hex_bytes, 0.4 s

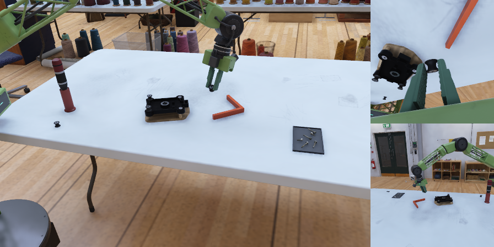R 63 546 1131, -28 95 -14, 78 14 -61, 21. Base. Camera 653, -3 52 85, 100 7 0

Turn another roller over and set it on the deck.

7C64EA8CD89A584AA0E07800800800
